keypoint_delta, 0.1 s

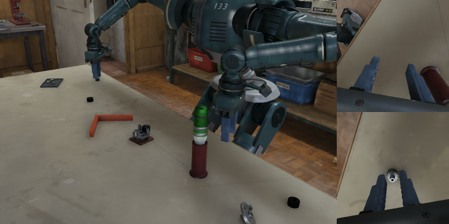R -337 471 1533, 1 100 0, -27 0 -96, 22. L 166 417 823, 1 100 1, -47 1 -88, 46. Base. Camera 499, 0 40 92, 100 0 0

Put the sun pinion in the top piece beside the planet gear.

R500498500499501500499501500 L535500458488500508512500492 B500500500
